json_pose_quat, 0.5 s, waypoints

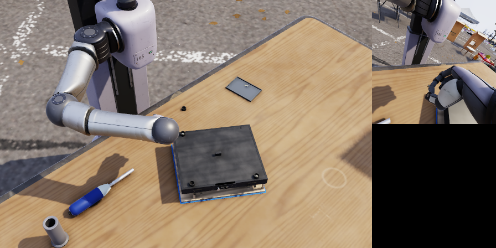R 388 -189 878, -30 -23 -93, -61 79 0, 0, tips 15 33 91, 16 43 92, 6 37 55, -9 35 50. Base. Camera 997 -587 1788, -48 43 -77, 66 75 1
{"arm": {"position": [0.388, -0.189, 0.878], "rotation": [0.183, 0.319, -0.928, 0.061], "gripper": 0.000, "thumb": [0.015, 0.033, 0.091], "index": [0.016, 0.043, 0.092], "middle": [0.006, 0.037, 0.055], "ring": [-0.009, 0.035, 0.050]}, "base": [0.000, 0.000, 0.000]}

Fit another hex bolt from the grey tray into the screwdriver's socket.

{"arm": {"thumb": [0.015, 0.036, 0.089], "index": [0.017, 0.040, 0.090]}}
